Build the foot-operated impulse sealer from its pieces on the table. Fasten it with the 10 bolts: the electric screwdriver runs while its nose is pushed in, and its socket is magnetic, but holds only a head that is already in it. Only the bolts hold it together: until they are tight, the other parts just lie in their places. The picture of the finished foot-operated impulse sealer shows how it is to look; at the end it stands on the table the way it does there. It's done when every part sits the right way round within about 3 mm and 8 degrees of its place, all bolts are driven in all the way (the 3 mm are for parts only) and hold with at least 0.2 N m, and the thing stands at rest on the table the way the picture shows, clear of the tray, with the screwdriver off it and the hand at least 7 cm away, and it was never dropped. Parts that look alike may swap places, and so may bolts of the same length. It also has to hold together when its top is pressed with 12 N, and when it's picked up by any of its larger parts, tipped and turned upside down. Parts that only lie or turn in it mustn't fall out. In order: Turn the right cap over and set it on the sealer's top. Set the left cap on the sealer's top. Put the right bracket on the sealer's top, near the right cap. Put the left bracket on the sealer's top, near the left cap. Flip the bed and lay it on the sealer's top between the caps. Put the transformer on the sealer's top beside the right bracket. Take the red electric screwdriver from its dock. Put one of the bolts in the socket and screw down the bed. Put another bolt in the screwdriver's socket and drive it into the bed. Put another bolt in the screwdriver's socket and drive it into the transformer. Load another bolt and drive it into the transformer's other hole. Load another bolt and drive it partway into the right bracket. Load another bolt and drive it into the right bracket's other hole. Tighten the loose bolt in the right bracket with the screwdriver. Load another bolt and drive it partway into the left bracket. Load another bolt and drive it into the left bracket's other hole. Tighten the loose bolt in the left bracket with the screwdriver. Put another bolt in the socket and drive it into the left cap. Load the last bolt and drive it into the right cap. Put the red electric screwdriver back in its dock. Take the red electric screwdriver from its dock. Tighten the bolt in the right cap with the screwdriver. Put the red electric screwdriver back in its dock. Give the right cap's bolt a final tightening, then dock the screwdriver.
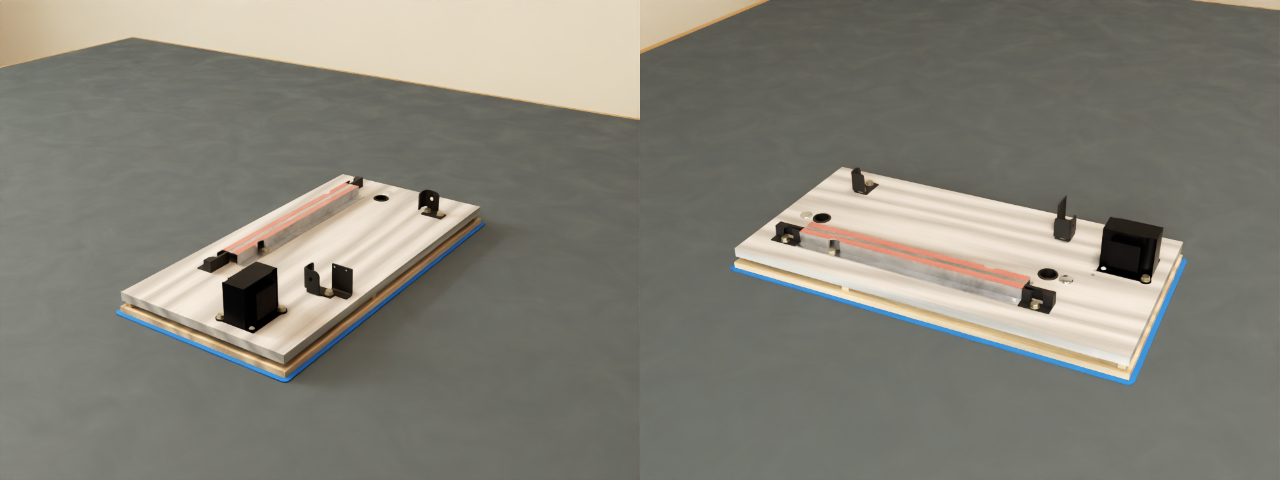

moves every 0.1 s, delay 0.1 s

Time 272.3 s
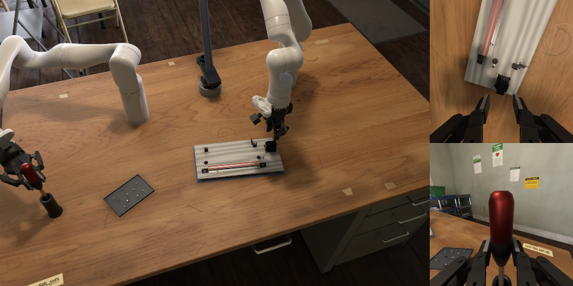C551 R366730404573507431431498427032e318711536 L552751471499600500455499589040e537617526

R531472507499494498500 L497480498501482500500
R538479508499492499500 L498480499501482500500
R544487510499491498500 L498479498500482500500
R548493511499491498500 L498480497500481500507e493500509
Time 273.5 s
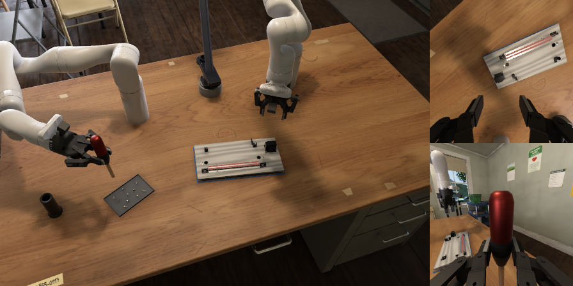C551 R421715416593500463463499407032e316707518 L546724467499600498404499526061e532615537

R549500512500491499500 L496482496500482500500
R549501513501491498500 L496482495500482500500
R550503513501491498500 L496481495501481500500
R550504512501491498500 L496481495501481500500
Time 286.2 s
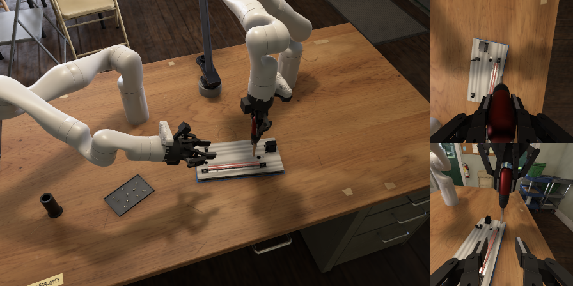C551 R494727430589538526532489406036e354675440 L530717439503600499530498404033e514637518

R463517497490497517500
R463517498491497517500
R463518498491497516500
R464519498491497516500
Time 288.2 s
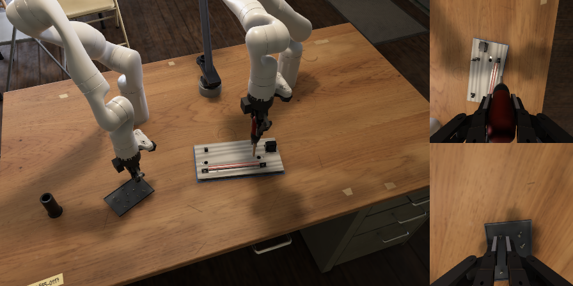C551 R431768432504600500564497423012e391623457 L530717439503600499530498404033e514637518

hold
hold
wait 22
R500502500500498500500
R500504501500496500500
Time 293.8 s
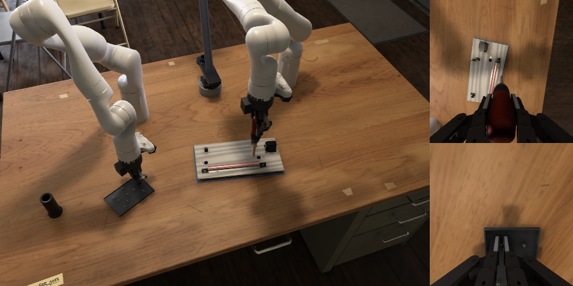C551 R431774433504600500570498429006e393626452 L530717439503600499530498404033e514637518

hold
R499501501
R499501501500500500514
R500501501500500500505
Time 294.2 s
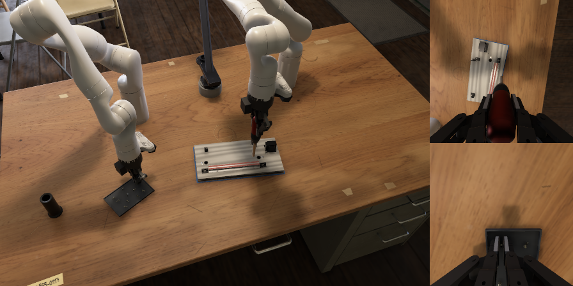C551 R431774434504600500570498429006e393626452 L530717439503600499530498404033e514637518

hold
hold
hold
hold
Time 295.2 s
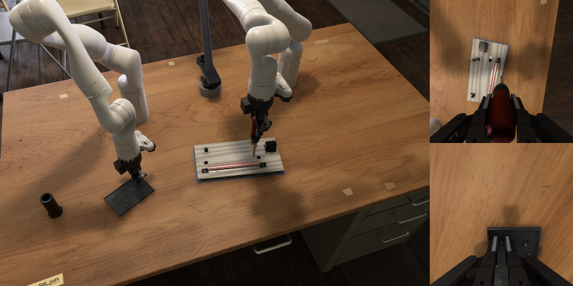C551 R431772434503600500571498429011e392625454 L530717439503600499530498404033e514637518

R494495495500500500503
R494497495500500500495
R495498495
hold
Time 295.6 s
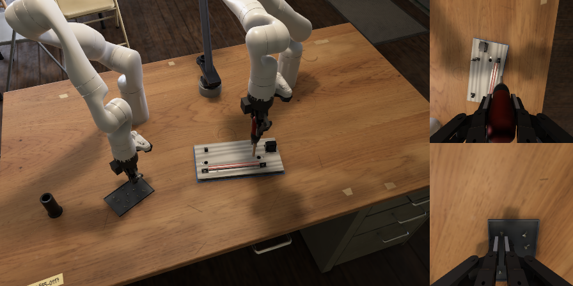C551 R429770431504600500571497429008e389625456 L530717439503600499530498404033e514637518

hold
hold
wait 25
R500501500
R500503499
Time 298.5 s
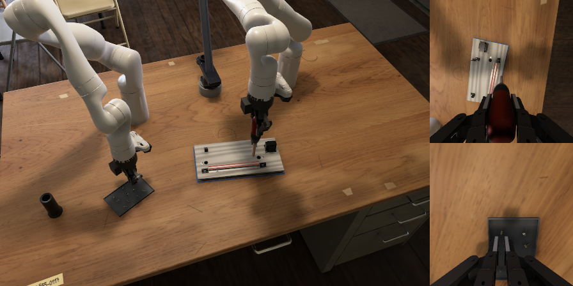C551 R428770431503600500570498429008e389625456 L530717439503600499530498404033e514637518

R500505500500499500500
R500506500
R500507500
R500506500
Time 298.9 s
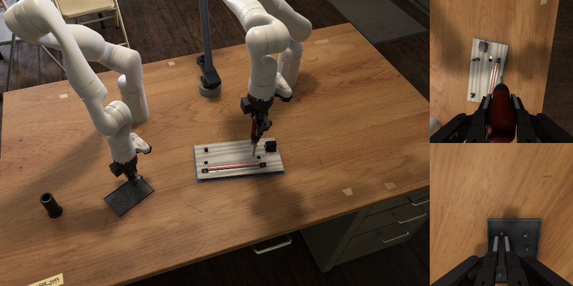C551 R428773431503600500571498430008e389626454 L530717439503600499530498404033e514637518

R500505500500499500500
R500504500
R499503499
hold
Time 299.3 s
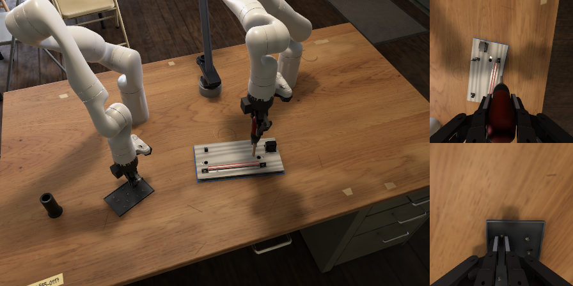C551 R428774431503600500572498430008e390627452 L530717439503600499530498404033e514637518

hold
R499503499
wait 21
R499502499
hold
R499501499500501500495
hold
hold
hold
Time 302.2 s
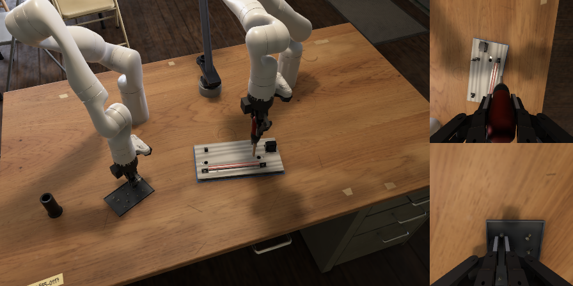C551 R428774431503600500571498430003e390627452 L530717439503600499530498404033e514637518

hold
hold
hold
hold
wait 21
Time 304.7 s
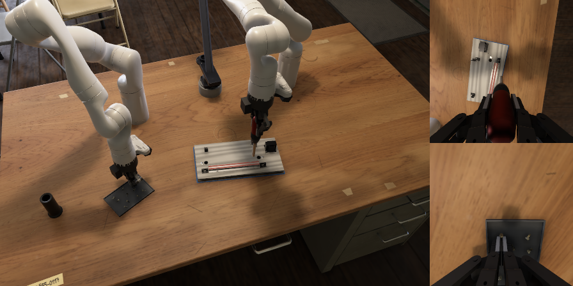C551 R428774431503600500571498430002e390627452 L530717439503600499530498404033e514637518

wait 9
R500499501 L500498500500502500500
R500496501 L499497501500505500500e500500501
R503490500502500500500 L498495502500509500500
R506485499505500499500 L496494502500513500500
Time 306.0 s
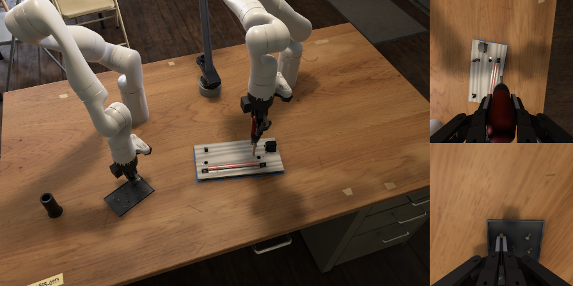C551 R428773431503600501571498430002e390627453 L530716439503600499525498403033e514636519

R514481501509501497500 L494493503500516500500
R521479502512502496500 L492494504500518500500
R529480503515501495500 L492496505500519500500
R533483504517501493500 L491497504500519500500
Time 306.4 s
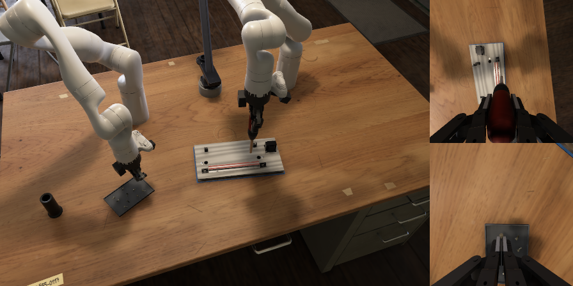C551 R435765431508599513570504429002e385628454 L526714441503600499500499400033e515634521

R538486505517501492500 L490498505500519500500e500496506
R540488505517502491500 L489499505500519500500
R542491506517502490500 L490500506500519500500
R542493507516502489500 L491499505500519500500
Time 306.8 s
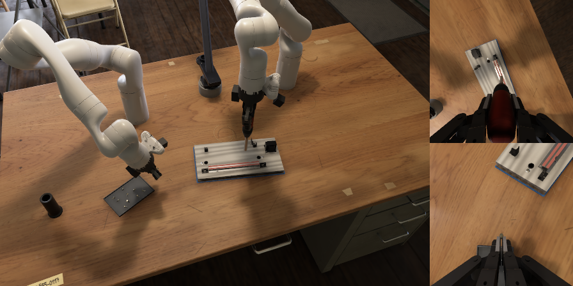C551 R450759433520591536570512429002e383638444 L522714444502600498472499404033e516632523

R543495507515502488500 L491499505500519501500
R542496507514503487500 L490500506500520501500
R543497508513503487500 L490501506500520500500e500497506
R542497508512503486500 L490501505500519500500
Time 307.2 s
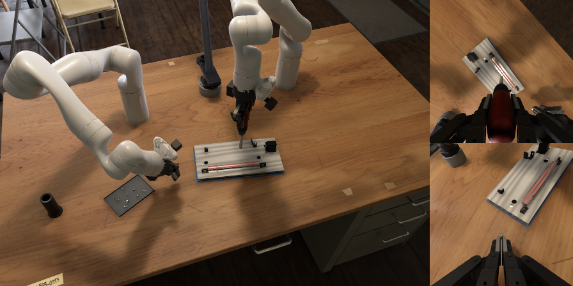C551 R468756436537577552570515430002e382653432 L517714448501600498445499417033e518629526

R541497508511504485500 L490500504500519500500
R540497508509506485500 L491499505500519500500
R540498510508507485500 L491499505500517500500
R540499511508507485500 L492500504500514500500
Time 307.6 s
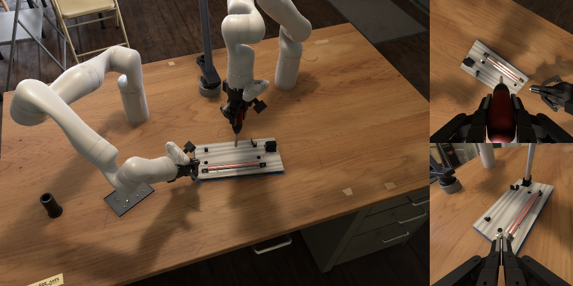C551 R486755439554559559568510427002e381669425 L513714451501600498424499435033e518628528

R539499511507508485500 L494500503500510500500
R538499511505508485500 L496499502500507500500
R534500511504509486500
R531500511503508487500
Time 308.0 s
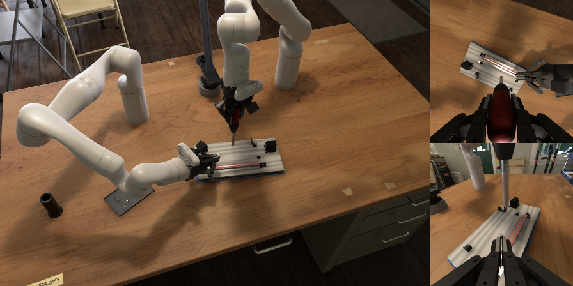C551 R503755444571541557561503421002e378686420 L511715452501600498415499447033e519627529

R523500509502507490500
R517500507501506493500
R511500504500505495500
R507501504 L500500500
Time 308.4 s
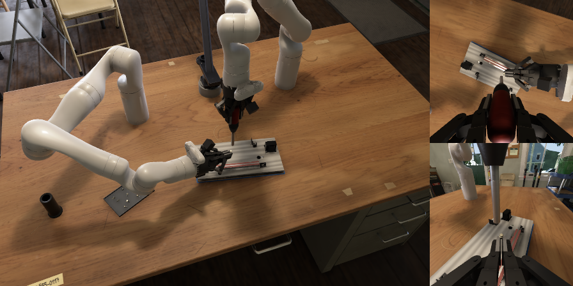C551 R512755447581529551554498416002e376700420 L511715452500600498415499447033e519627529

R502500502500501499500
R501500501
L500499500
hold
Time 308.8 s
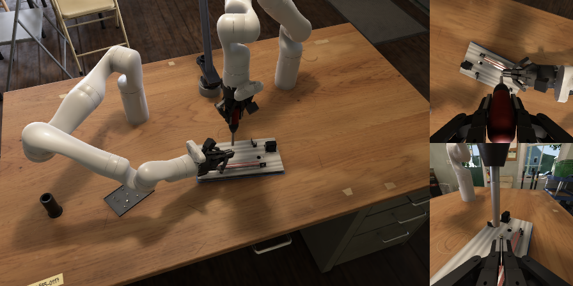C551 R513755448582528550553497415002e375703420 L511715452500600498416499447033e519627529

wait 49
L500500500
L501502498
L501504497499500500500
L502507496
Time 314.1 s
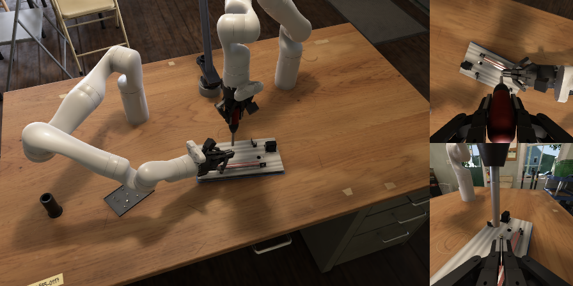C551 R514755448582528550553497415002e375703420 L511715452500600498415499447033e519627529

L501508496
L501506497
L501503499
hold
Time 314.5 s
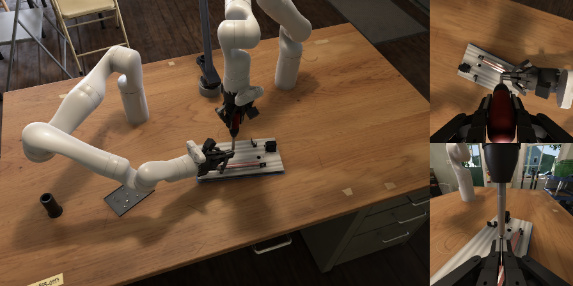C551 R514755448582528550553497415002e375703420 L512718450500600497415499447033e518628528

L501500500
L501500500
L501500501
L499500502
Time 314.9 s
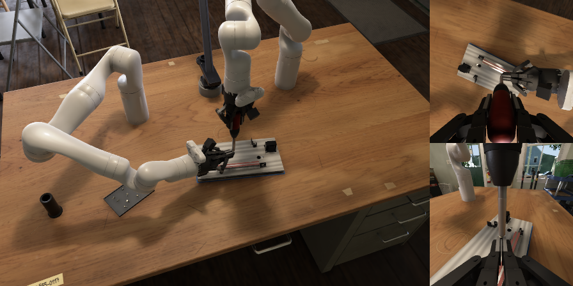C551 R514755448582528550553497415002e375703420 L512719450500600497415499447033e518628528

Le496502502
L498500499
L499500498
L500500498
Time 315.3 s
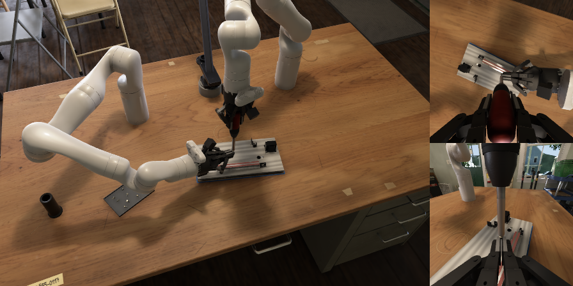C551 R514755448582528550553497415002e376703420 L512719451500600497415499447033e517628529

L501500499
L502500500
R500499501 L501500501499499500500
L500500501499495499500
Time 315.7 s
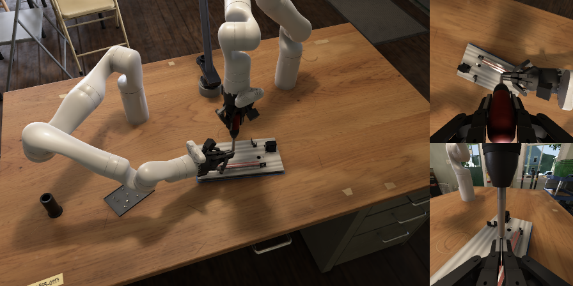C551 R514755448582528550553497415002e376703420 L512719450500600498415499447033e517628528

L499500501500490499500
L500500500500485499500
L500500500500482500500
L500501500500482500500
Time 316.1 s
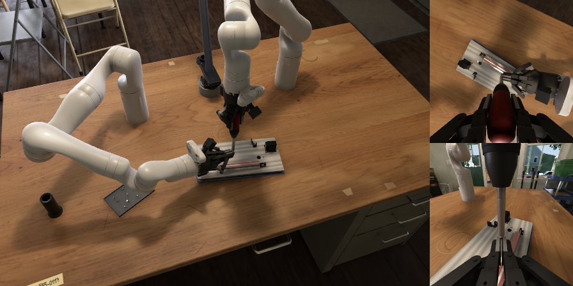C551 R514755448582528550553497415002e376703420 L512719450501600497424499435033e516629528

L500501499500481500500
L500500500500481499500
L500500500500481499500e491507501
L500499500500481500500
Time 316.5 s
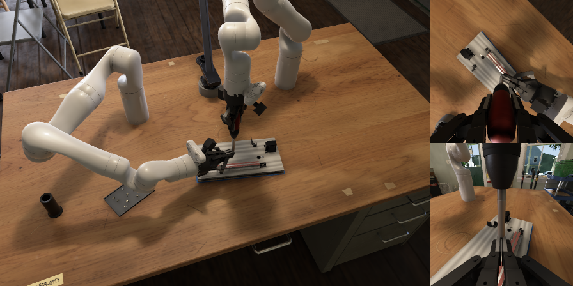C551 R514755448582528550553497415002e375703420 L512720449502600498445499417033e514631528

L500500500500481500500
L500500500500481499500
L500500500500481499500
L500499500500481500500
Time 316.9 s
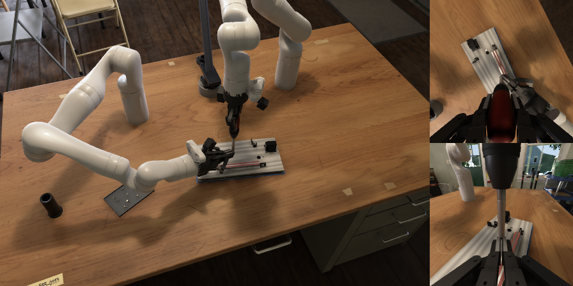C551 R514755448582528550553497415002e376703420 L512720448503600498471499404033e511633528

L500499500500481500500e492507501
L500500500500481500500
L500500500500481500500
L500499500500481500500
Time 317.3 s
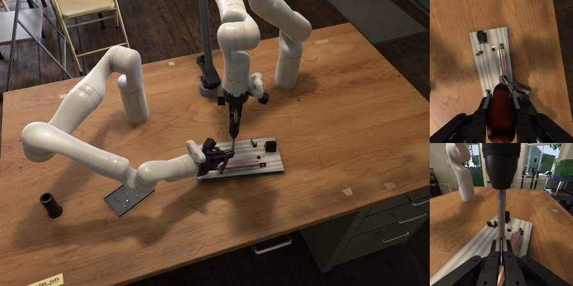C551 R513755448582528550553497415002e375703420 L513720448503600499499499400033e508636528

L500499500500481500500
L500499500500482500500
L500500500500484500500
L500500500500494500500
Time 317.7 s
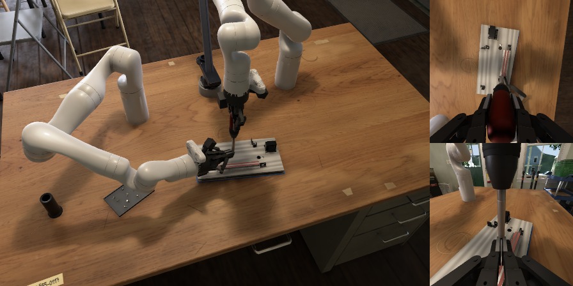C551 R514755448582528550553497415002e375703420 L513720447503600500527499404033e507638528

L500500500500504499500
hold
hold
hold
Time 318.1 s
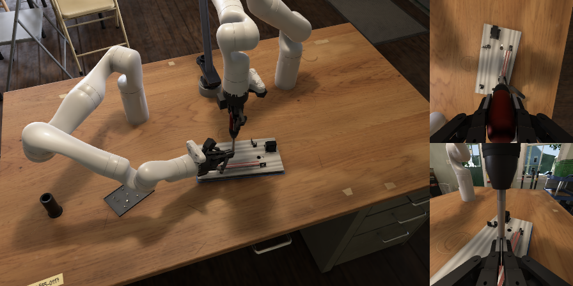C551 R514755448582528550553497415002e376703420 L513720447504600500530499404033e506638528

hold
hold
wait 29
R499500500500500500505
hold
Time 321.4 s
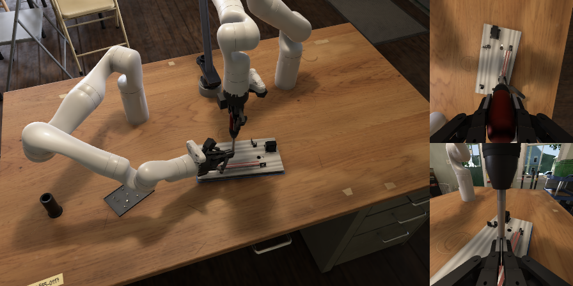C551 R514755448582528550553497415002e376703420 L513720447504600500530499404033e507638528

hold
hold
hold
hold
hold
